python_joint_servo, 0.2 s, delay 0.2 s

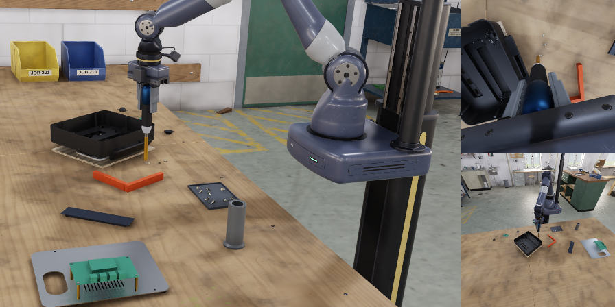R joints 29 48 73 0 60 -60, 519 -251 169, 0 0 -100, -53 85 0, 34. Torso joints 528. Base. Camera 1024 1420 664, -39 -86 -33, -92 39 8
arm.servo_j([0.499, 0.833, 1.271, -0.005, 1.041, -1.055])
arm.gripper.move(0.034)
torso.move(0.528)
base.move(0.000, 0.000, 0.000)

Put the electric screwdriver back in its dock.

arm.servo_j([0.499, 0.792, 1.258, -0.004, 1.095, -1.056])
arm.gripper.move(0.000)
